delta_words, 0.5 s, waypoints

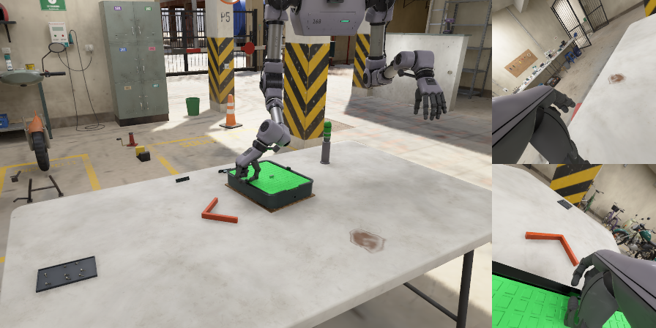R 0 577 1273, 1 100 -2, -94 0 -34, 7, tips 15 31 108, 22 63 109, 5 44 74, -11 40 65, -27 37 59. L 667 323 1332, -1 100 -8, 5 9 99, 96, tips 15 13 122, 26 -106 124, 5 -106 125, -16 -106 122, -40 -102 103. Base. Camera 641, 0 37 93, 100 1 0

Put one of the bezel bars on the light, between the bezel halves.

R up 31 open 1t500500500i500500500m500500500r500500500l500500500 Lt500500500i500500500m500500500r500500500l500500501 B500500500
